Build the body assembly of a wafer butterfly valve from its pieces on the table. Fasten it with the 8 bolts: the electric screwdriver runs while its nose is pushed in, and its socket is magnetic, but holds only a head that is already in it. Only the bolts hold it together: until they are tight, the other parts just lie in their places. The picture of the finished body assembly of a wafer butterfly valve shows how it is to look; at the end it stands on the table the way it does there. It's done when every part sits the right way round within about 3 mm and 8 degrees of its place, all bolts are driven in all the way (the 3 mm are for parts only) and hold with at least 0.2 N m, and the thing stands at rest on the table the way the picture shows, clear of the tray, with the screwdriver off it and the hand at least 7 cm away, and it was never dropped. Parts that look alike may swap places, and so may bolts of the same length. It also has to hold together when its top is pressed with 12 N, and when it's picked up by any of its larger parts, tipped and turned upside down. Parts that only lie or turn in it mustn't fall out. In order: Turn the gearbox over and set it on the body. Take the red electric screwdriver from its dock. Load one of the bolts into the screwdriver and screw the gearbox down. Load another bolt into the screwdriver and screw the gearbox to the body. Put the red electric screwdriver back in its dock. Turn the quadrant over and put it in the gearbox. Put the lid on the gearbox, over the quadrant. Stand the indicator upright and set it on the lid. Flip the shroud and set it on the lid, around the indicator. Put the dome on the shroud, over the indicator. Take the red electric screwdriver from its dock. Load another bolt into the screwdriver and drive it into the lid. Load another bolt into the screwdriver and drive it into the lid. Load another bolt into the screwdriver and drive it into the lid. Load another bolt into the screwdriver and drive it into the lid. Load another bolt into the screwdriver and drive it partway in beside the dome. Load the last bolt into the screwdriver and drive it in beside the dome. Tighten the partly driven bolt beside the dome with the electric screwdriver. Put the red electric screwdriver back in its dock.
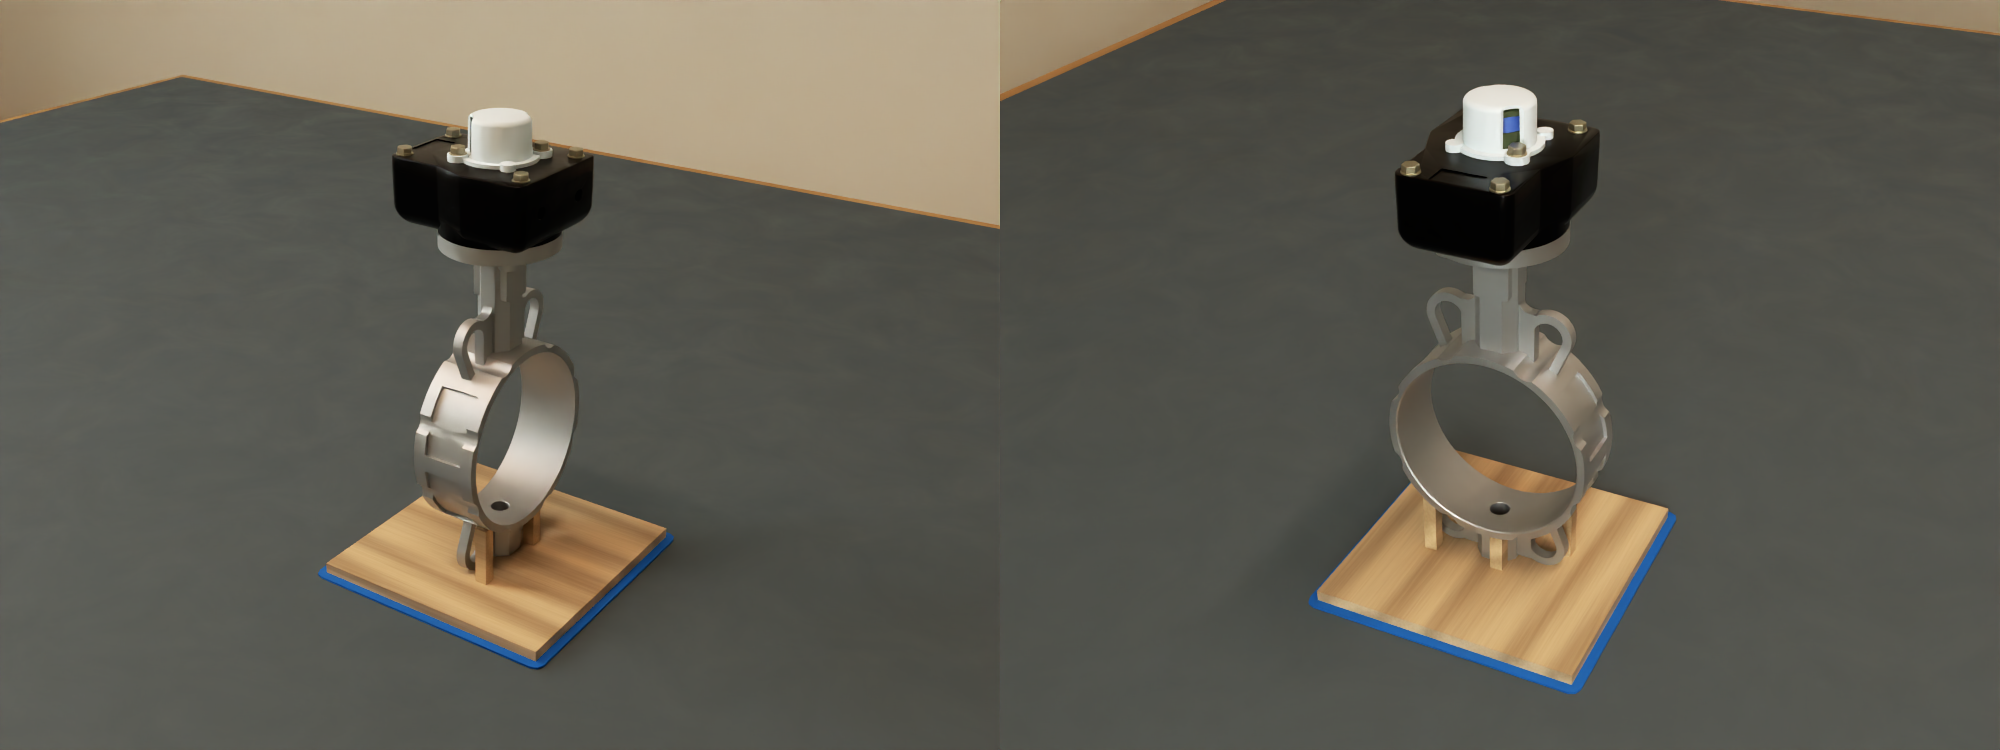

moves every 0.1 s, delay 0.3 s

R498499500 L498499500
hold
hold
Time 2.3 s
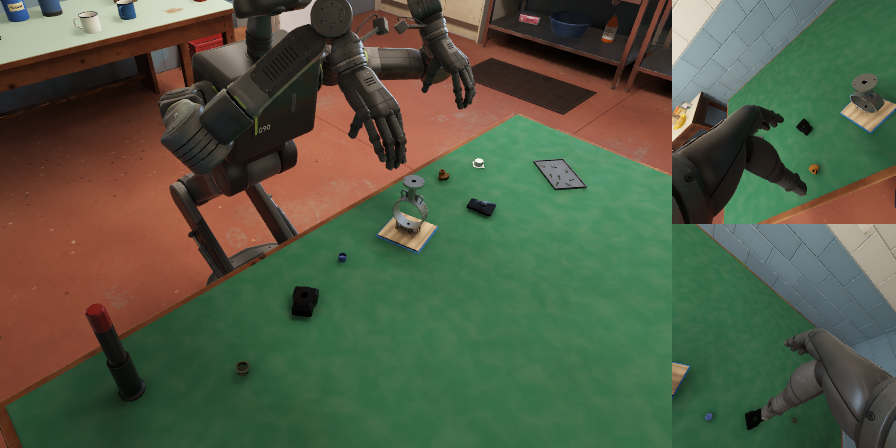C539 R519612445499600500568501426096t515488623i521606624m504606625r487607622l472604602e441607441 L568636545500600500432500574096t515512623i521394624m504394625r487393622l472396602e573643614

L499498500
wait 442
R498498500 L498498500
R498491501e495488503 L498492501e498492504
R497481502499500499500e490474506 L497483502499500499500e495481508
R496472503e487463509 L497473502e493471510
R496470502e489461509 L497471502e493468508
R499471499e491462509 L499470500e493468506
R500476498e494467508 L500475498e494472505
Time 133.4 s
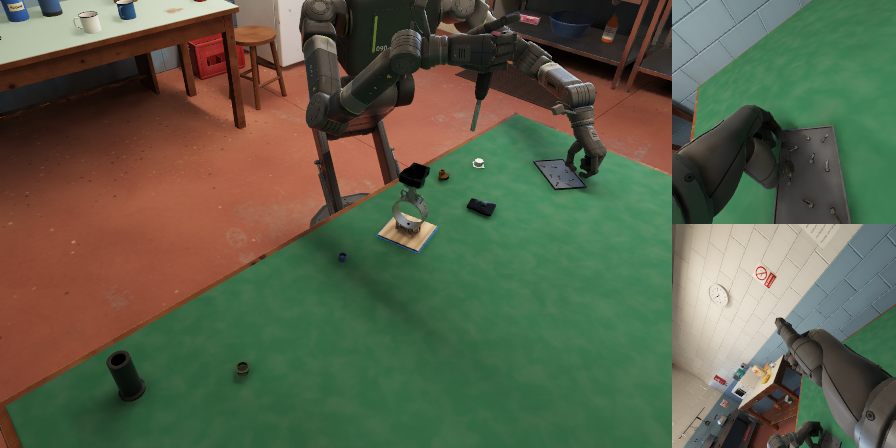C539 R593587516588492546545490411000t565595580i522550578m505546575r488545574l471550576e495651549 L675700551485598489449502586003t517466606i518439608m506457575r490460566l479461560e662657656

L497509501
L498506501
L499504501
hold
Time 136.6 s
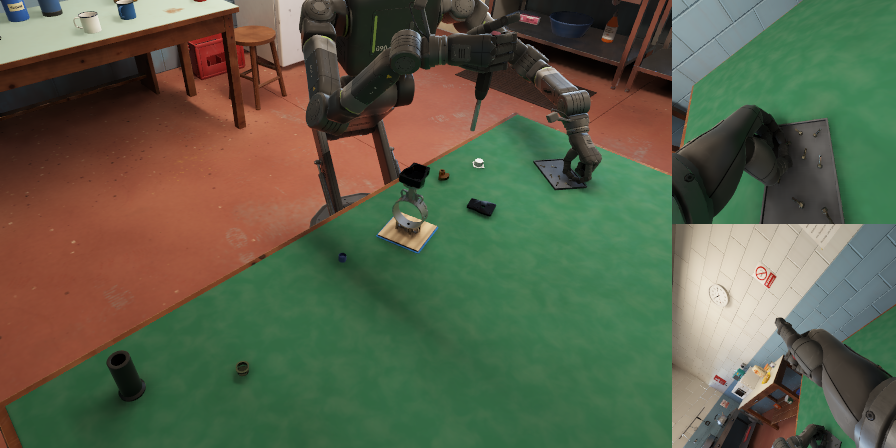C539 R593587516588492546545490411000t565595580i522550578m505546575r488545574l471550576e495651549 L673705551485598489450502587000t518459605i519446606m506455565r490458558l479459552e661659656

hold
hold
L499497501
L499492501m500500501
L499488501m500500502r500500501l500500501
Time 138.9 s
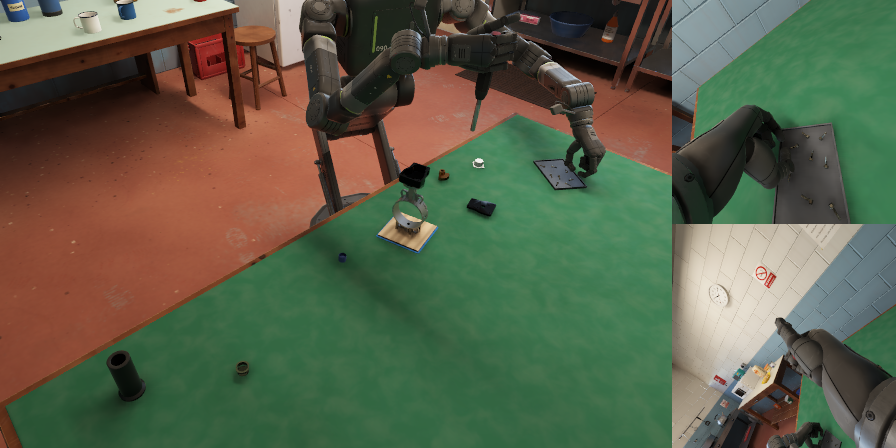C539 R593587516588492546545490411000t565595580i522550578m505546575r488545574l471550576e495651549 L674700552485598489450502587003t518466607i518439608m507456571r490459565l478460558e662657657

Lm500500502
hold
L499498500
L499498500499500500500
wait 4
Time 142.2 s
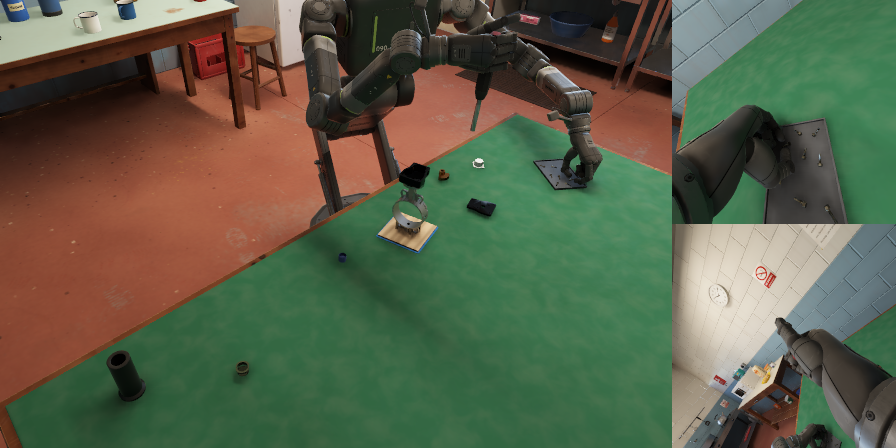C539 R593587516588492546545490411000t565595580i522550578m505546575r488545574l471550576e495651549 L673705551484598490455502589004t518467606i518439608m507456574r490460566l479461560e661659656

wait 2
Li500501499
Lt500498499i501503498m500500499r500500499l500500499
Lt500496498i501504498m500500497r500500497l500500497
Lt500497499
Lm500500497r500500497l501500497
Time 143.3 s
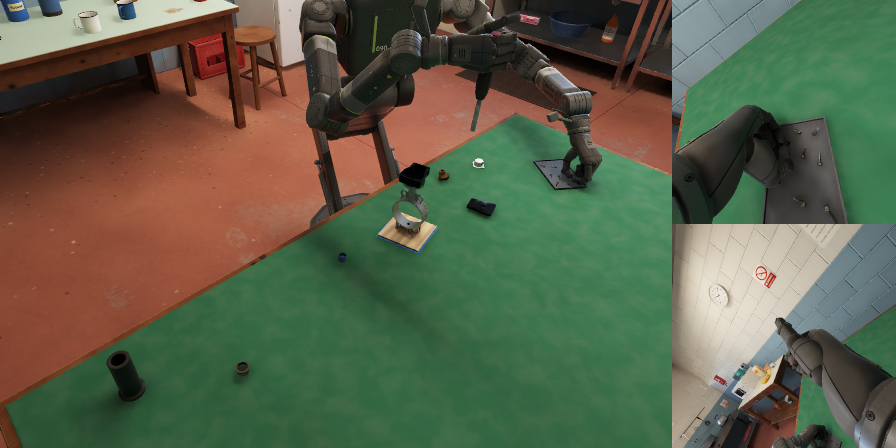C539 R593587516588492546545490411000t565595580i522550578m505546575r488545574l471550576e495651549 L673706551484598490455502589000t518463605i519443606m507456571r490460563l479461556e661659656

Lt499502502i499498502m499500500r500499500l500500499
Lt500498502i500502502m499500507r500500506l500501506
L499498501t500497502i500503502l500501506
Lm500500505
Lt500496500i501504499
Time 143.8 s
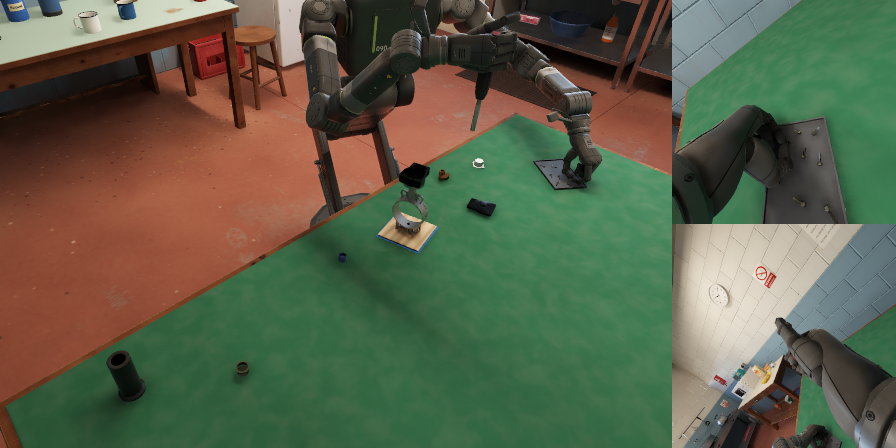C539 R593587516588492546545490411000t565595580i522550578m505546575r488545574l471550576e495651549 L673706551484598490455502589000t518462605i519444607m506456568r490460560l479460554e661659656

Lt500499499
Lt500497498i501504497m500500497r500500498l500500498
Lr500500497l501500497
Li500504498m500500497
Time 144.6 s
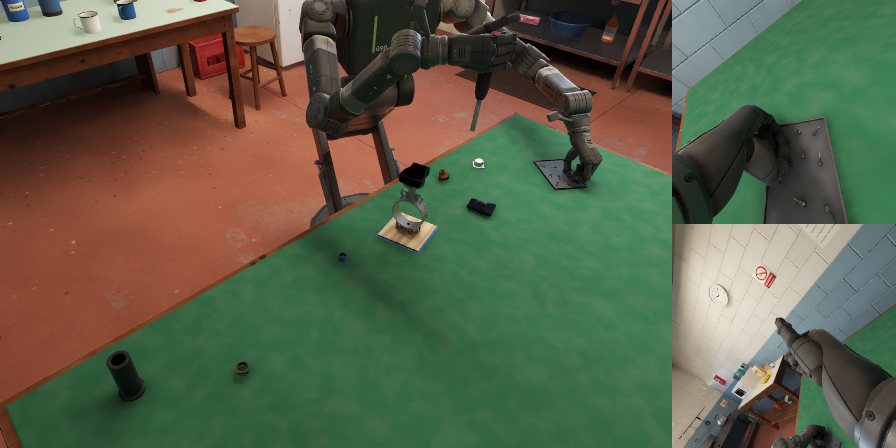C539 R593587516588492546545490411000t565595580i522550578m505546575r488545574l471550576e495651549 L673705551484598490455502589000t518459606i519447608m506457571r490460563l479461557e661659656

L499497501m500500497
L499492501m500499498l500499499
L499487500t501498499i501503498r499499500
L499485500500501500500m500500501
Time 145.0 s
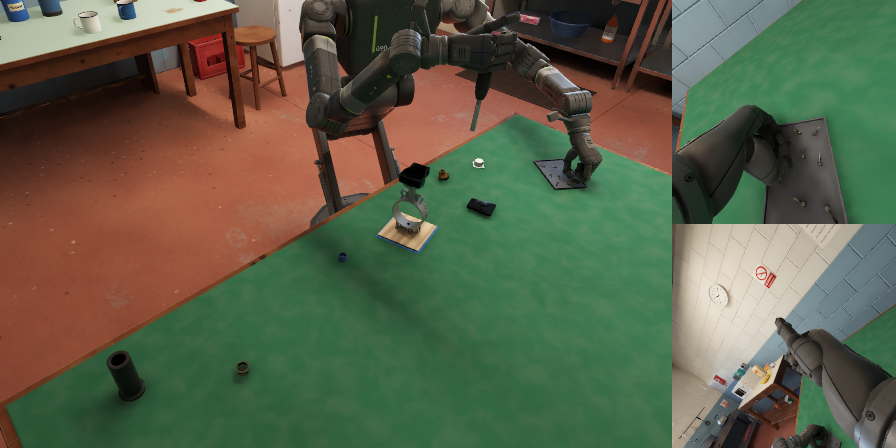C539 R593587516588492546545490411000t565595580i522550578m505546575r488545574l471550576e495651549 L673705551484598490455502589000t518459606i519447608m506457567r491460559l479460554e661659656

L498488500t500498499l500500501
Lm500500502r500500501
hold
hold
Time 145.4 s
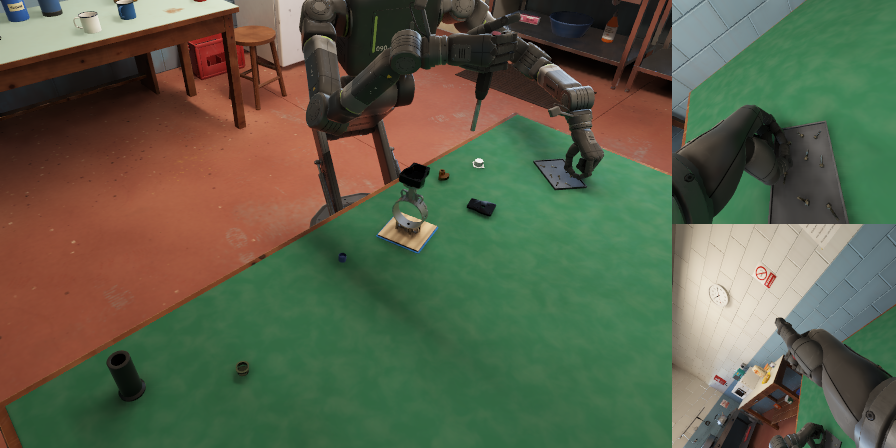C539 R593587516588492546545490411000t565595580i522550578m505546575r488545574l471550576e495651549 L673701551484598490455502589000t518460606i519447608m506456566r490459559l479460553e662657656

Li500502499r500500501
Lm500500501
Ll501500501
hold
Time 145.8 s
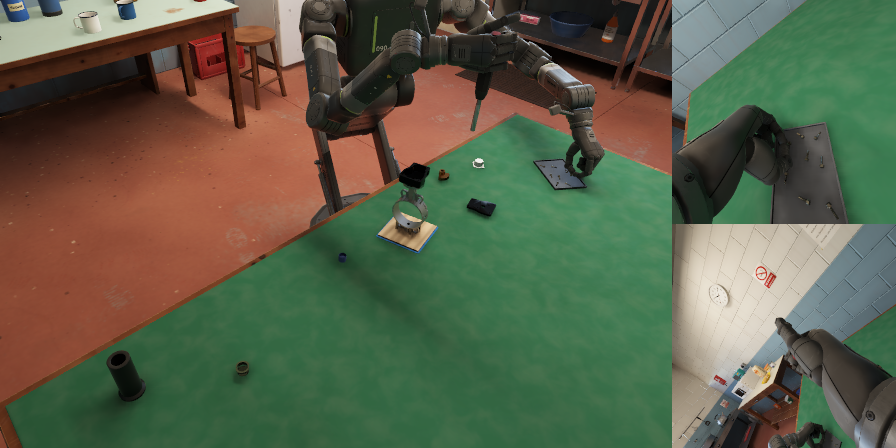C539 R593587516588492546545490411000t565595580i522550578m505546575r488545574l471550576e495651549 L673701551484598490455502589000t518460606i519447608m506456567r490459560l478460554e662657656

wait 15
Lt501498499
hold
hold
hold
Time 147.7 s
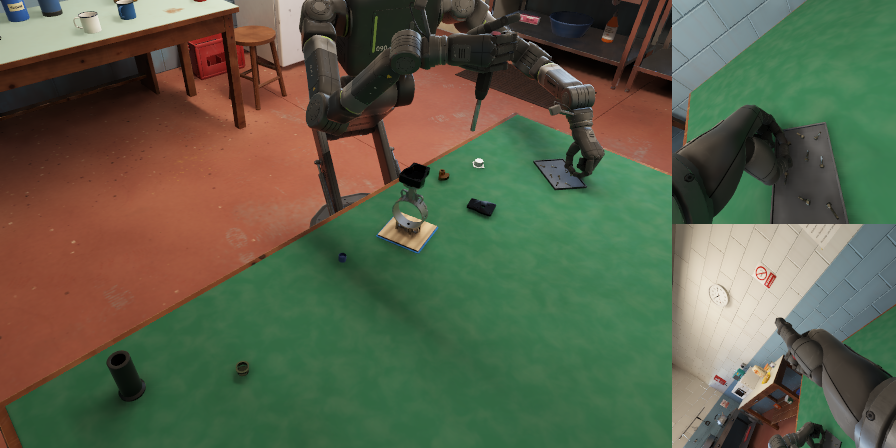C539 R593587516588492546545490411000t565595580i522550578m505546575r488545574l471550576e495651549 L673701551484598490455502589000t518459606i519447608m506456568r490459561l479460555e662657656

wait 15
R498494501 L498493501
R496488501 L497486500
R488484502 L491480496498500503500
R477487504 L480479492497501508500
R471495504 L470481488496501512500
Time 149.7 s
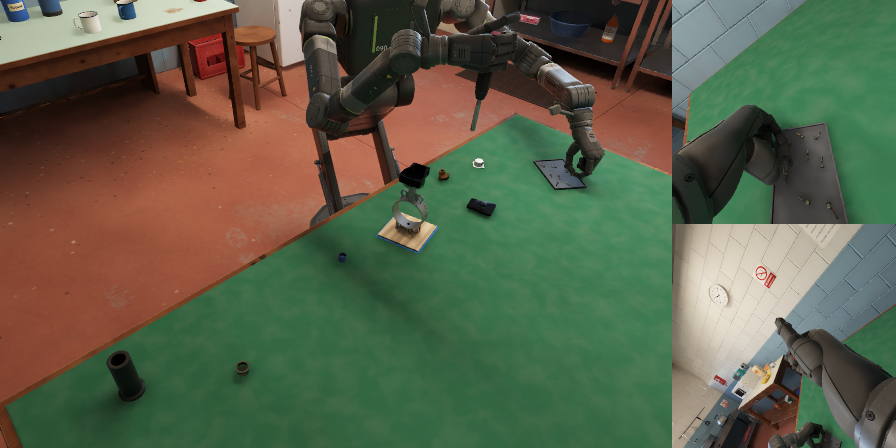C539 R593587516588492546545490411000t565595580i522550578m505546575r488545574l471550576e495650549 L673700551484598490455502589000t518460606i519447608m506456568r490459561l479460555e662657656

R474504504 L466483485496502513500
R483509503 L464486484495502515500
R492508502 L465489484495502515500
R497506501 L467491485495502516500
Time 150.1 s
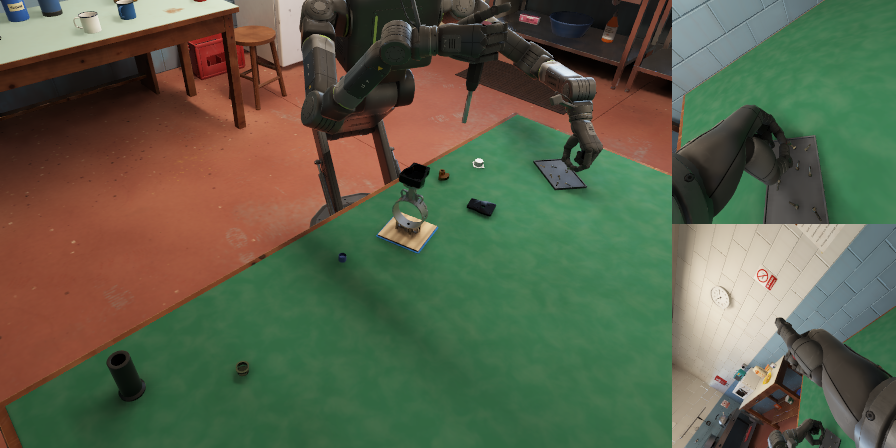C539 R586583517589492546545490411000t565595580i522550578m505546575r488545574l471550576e491649548 L666693548475596487456501590000t518460606i519447608m506456568r490459561l479460555e662657654

R498503501 L468490485494502517500
R498502501 L468490485494502517500
L468491486494502517500
L468491486494503517500
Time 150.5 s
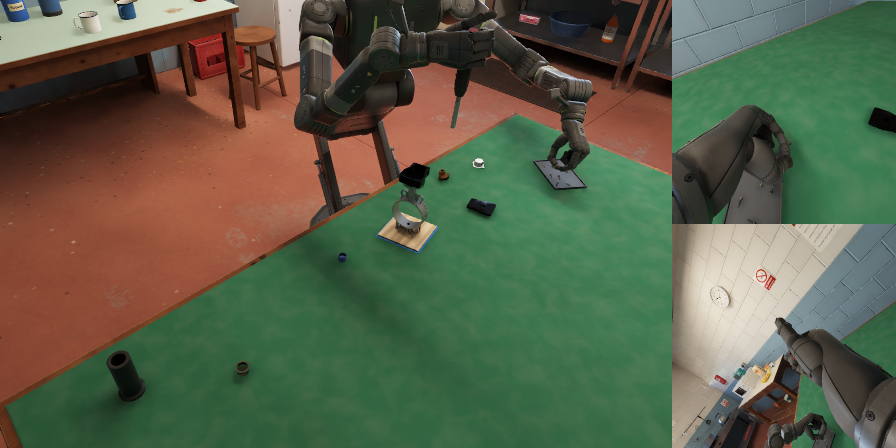C539 R582586517588492546545490411000t565595580i522550578m505546575r488545574l471550576e487653549 L651688541455587482459498591000t518460606i519447608m506456568r490459561l479460555e659661650

R499498501 L469492486494503517500
L469492486494502517500
L469492486494502517500
L469492486494502517500
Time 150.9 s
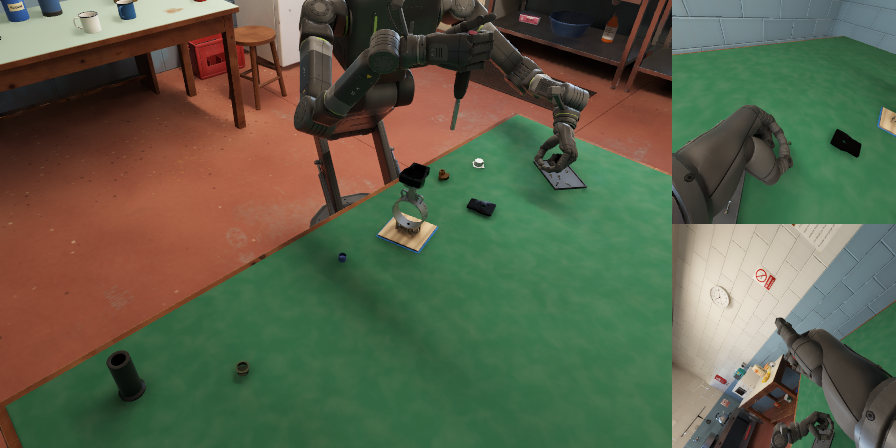C539 R581587517588492546545490411000t565595580i522550578m505546575r488545574l471550576e487653550 L638684534435572477462496593000t518460606i519447608m506456568r490459561l479460555e654666645

L469492486494502517500
L469492486494502517500
L468492486494502518500
L468492486494502517500
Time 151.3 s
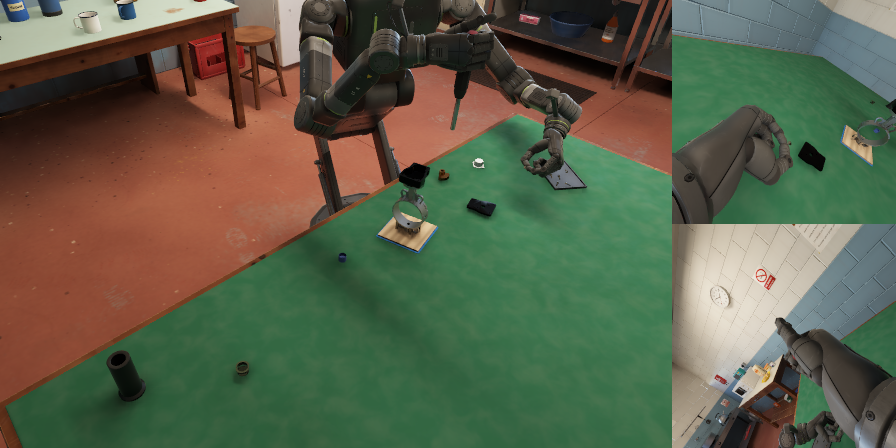C539 R582587517588492546545490411000t565595580i522550578m505546575r488545574l471550576e487653550 L625681528419552474466496594000t518460606i519447608m506456568r490459561l479460555e647672640

L468492486495502517500
L467491485495502517500
L466492485494502516500
L465492484494502516500
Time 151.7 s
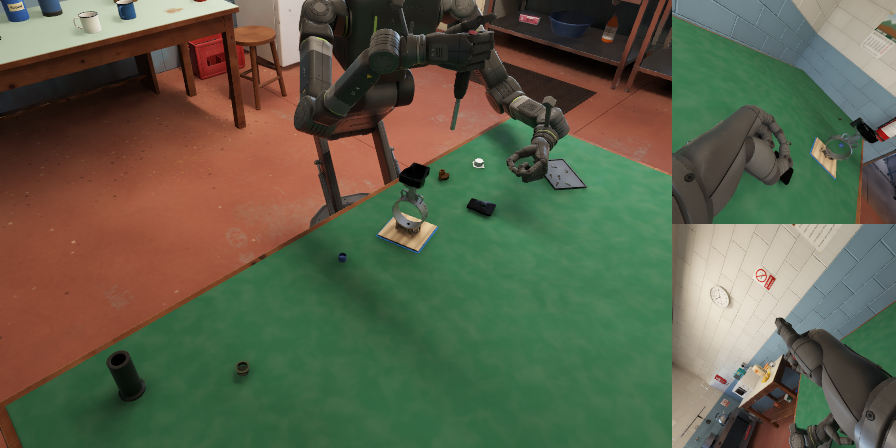C539 R582587517588492546545490411000t565595580i522550578m505546575r488545574l471550576e487653550 L614678523409532473470496595000t518460606i519447608m506456568r490459561l479460555e638678634

L464491484495502516500e470506482
L466490485495502514500e478501483
L467491486496501512500
L471492487496501510500
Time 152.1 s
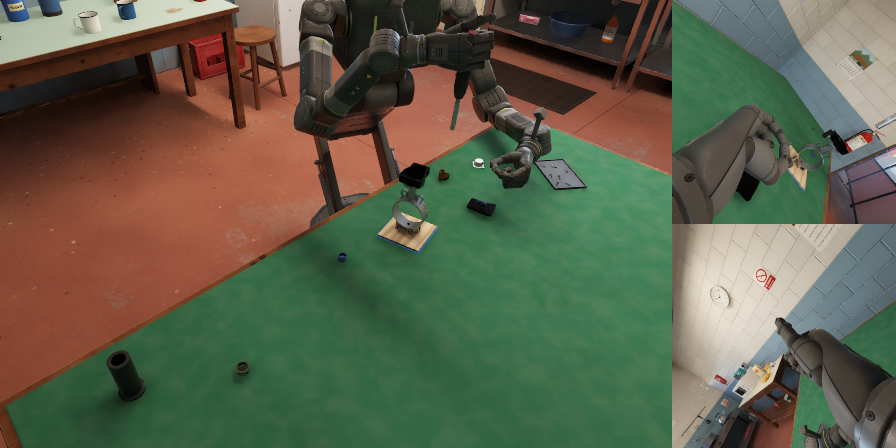C539 R581587517588492546545490411000t565595580i522550578m505546575r488545574l471550576e487653550 L598673515403505475475497597000t518460606i519447608m506456568r490459561l479460555e625683627

L475493489497501509500
L482494493498500506500
L488496496499500504500
L493497498
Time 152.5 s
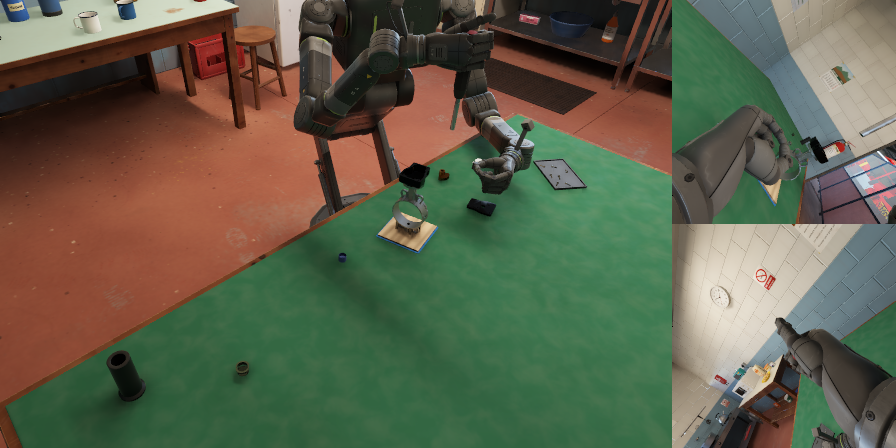C539 R581587517588492546545490411000t565595580i522550578m505546575r488545574l471550576e487653550 L587670509404488477477498597000t518460606i519447608m506456568r490459561l479460555e615683620

L496498499
L497498500500500501500
hold
hold
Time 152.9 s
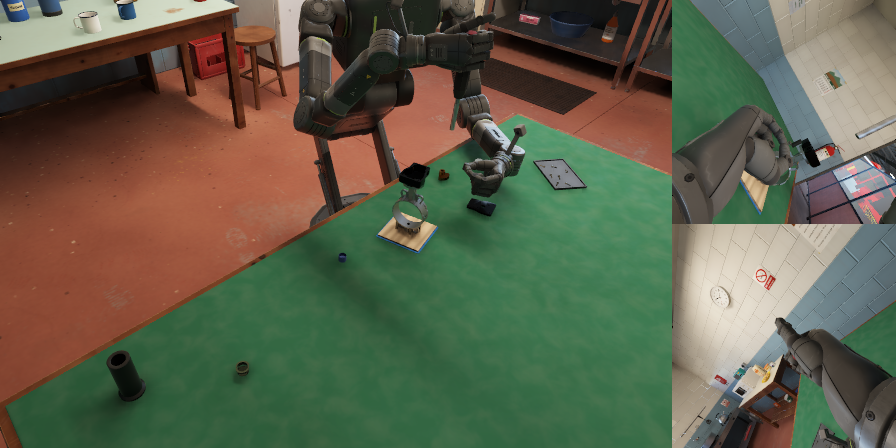C539 R581587517588492546545490411000t565595580i522550578m505546575r488545574l471550576e487653550 L580668506405479478478499597000t518460606i519447608m506456568r490459561l479460555e610683617

hold
hold
L500499501
hold
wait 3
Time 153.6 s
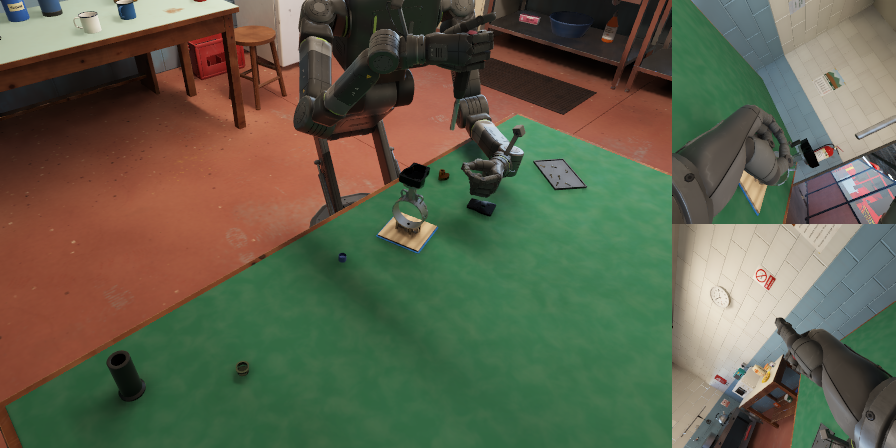C539 R581587517588492546545490411000t565595580i522550578m505546575r488545574l471550576e487653550 L579668506405478478478499597000t518460606i519447608m506456568r490459561l479460555e609683617

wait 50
Lt500498498
hold
hold
hold
hold
hold
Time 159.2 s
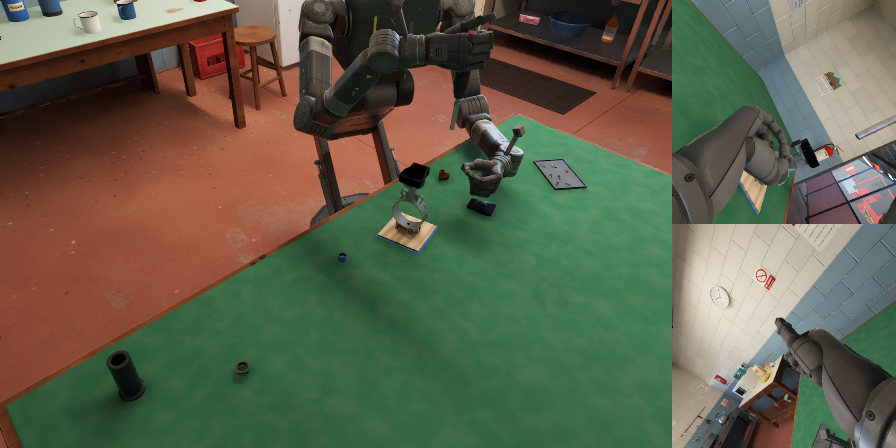C539 R581587517588492546545490411000t565595580i522550578m505546575r488545574l471550576e487653550 L579668506405478478478499598000t518460606i519447608m506456568r490459561l479460555e609683617

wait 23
R502500501499501501500
R507504499499504500500
R513510496500508500500
R518514494500513501500
R519516493499516501500i500499497
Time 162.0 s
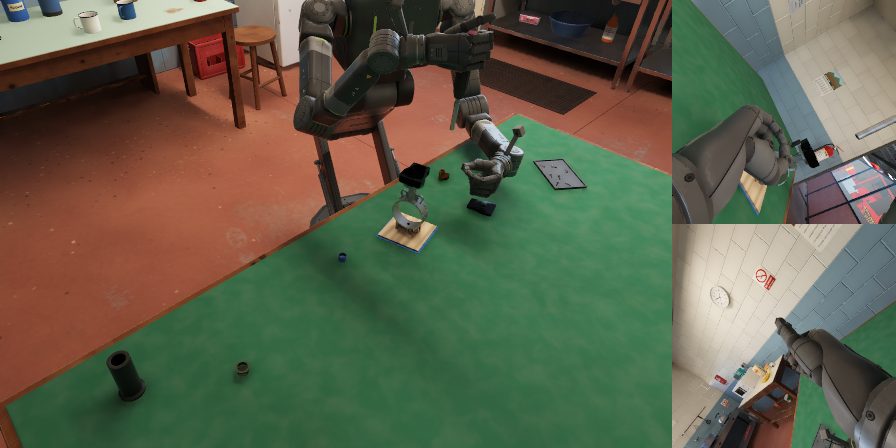C539 R581587517589493546545490411000t565595580i522550578m505546575r488545574l471550576e487653550 L579668506405478478478499598000t518460606i519447608m506456568r490459561l479460555e609683617

R519517493499517500500
R517518492499517500500r500500498e516516512
R515520492499517500500e514515512
R512522494499515501500e510514512
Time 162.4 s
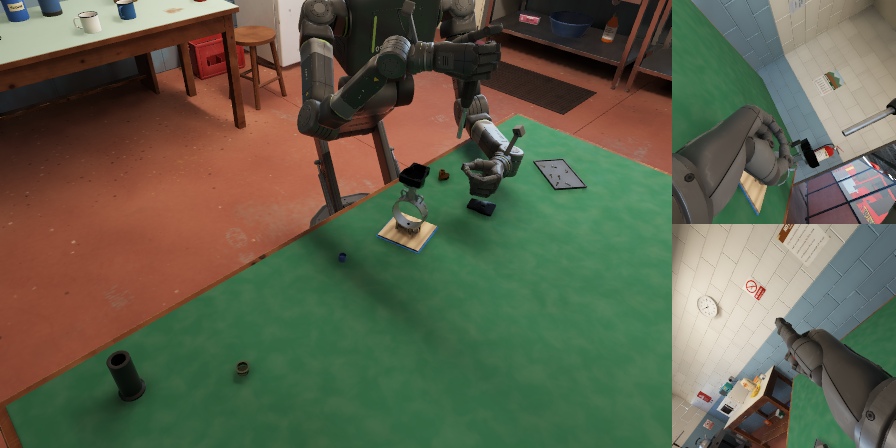C539 R588593513595493531530489405000t565595580i522550578m505546575r488545574l471550576e491657552 L579668506405478478478499598000t518460606i519447608m506456568r490459561l479460555e609683617

R508523497500510500500e502513510
R504521499500505500500m500500497r500500498e495509506
R501517499500502501500e491505502
R499509500
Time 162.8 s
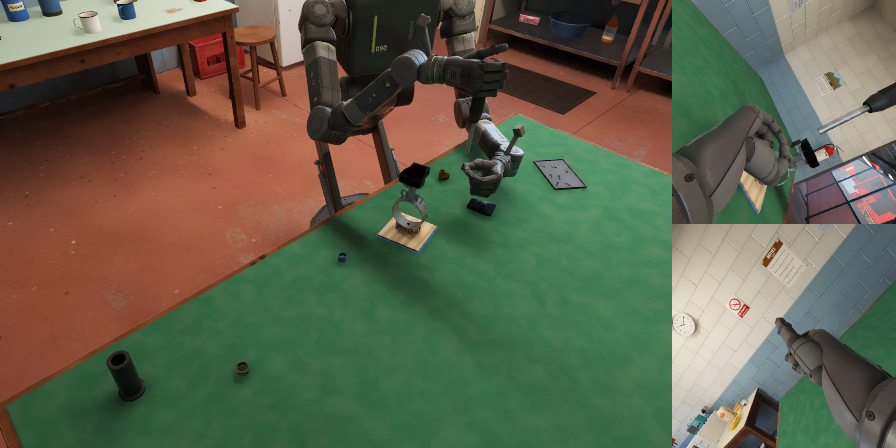C539 R594602509599493509508489401000t565595580i522549577m505546575r488545574l471550576e496664558 L579668506405478478478499598000t518460606i519447608m506456568r490459561l479460555e609683617

R499505501
R500503502
hold
hold
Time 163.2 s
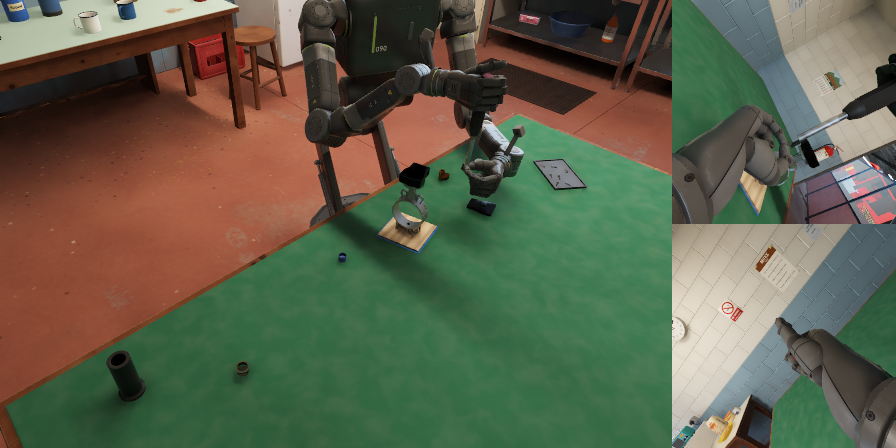C539 R596609508600493504504489401000t565595580i522549577m505546575r488544574l471550576e494667559 L579668506405478478478499598000t518460606i519447608m506456568r490459561l479460555e609683617

hold
Lt500498499
hold
hold
hold
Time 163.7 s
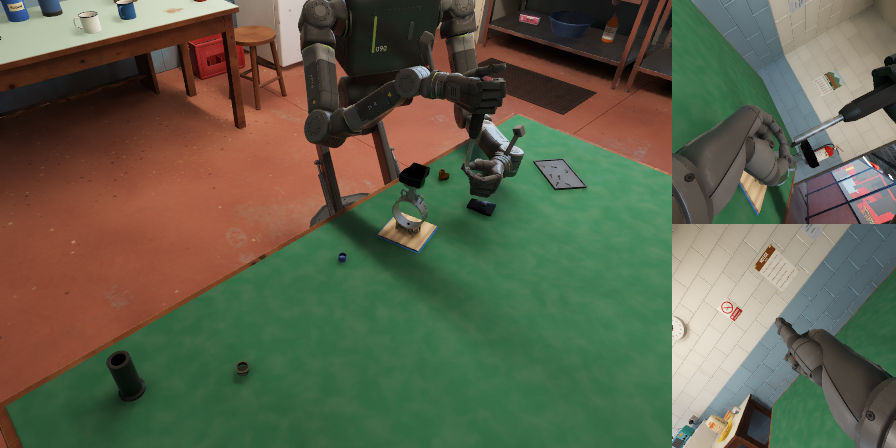C539 R596611508600493504504489401000t565595580i522549577m505546575r488544574l471550576e494668560 L579668506405478478478499598000t518460606i519447608m506456568r490459561l479460555e609683617

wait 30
R500499501
R500500502
R500502502
R500502502
R500502502
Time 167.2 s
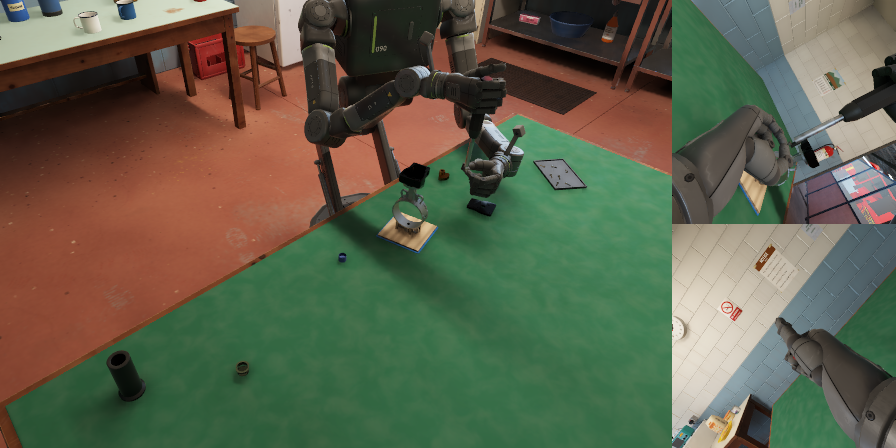C539 R596610508600493505504489401000t565595580i522549577m505546575r488544574l471550576e494668560 L579668506405478478478499598000t518460606i519447608m506456568r490459561l479460555e609683617

R500501502
R500500501
hold
R501499501
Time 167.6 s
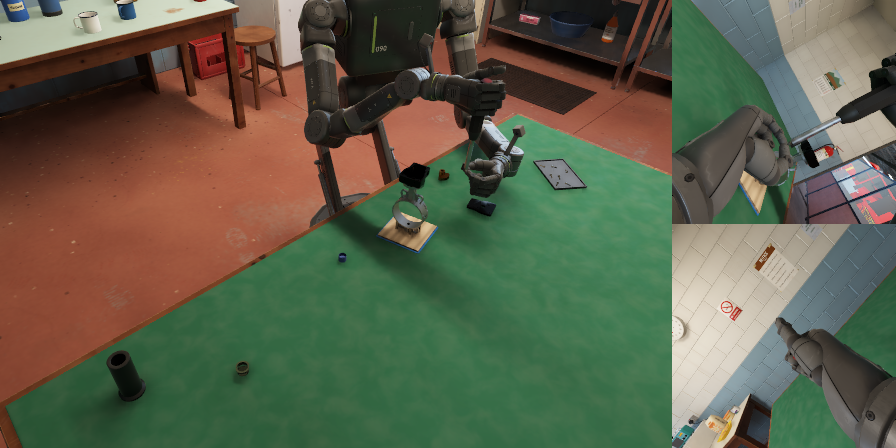C539 R596612509600493504504489401000t565595580i522549577m505546575r488544574l471550576e494668561 L579668506405478478478499598000t518460606i519447608m506456568r490459561l479460555e609683617

hold
R500498502
R499498502r500500498e497498499 Lt501498499
hold
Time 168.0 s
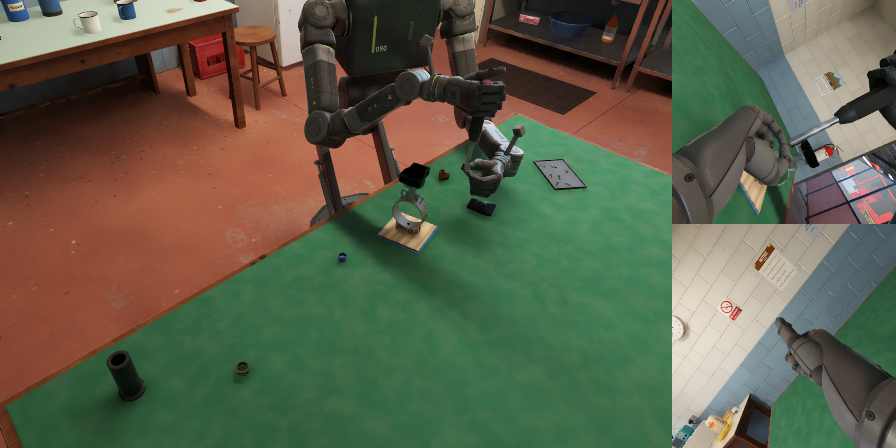C539 R596612509600493505504489401000t565595580i522549577m505546575r488544574l471550576e494669561 L579668506405478478478499598000t518460606i519447608m506456568r490459561l479460555e609683617

R499499501
R499500500
hold
R500499501
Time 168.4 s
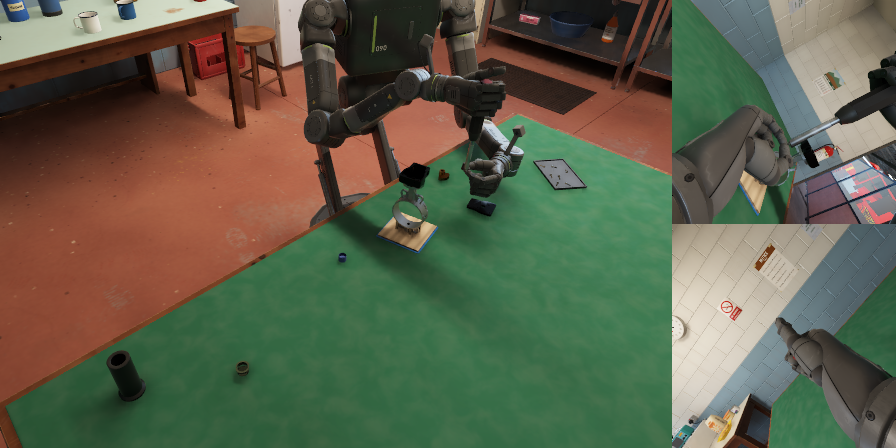C539 R596612509600493505504489401000t565595580i522549577m505546575r488544574l471550576e494668561 L579667506405478478478499598000t518460606i519447608m506456568r490459561l479460555e609683617

R500499502
hold
R500500501 L500498501
hold
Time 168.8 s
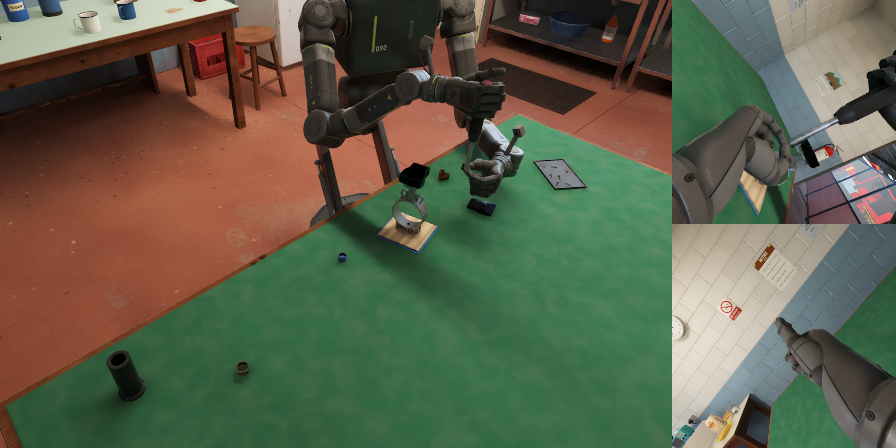C539 R596613509600493505504489401000t565595580i522549577m505546575r488544574l471550576e493668561 L579668506405478478478499598000t518460606i519447608m506456568r490459561l479460555e609683617

R500499501
R500496501
R500494501
R499492501
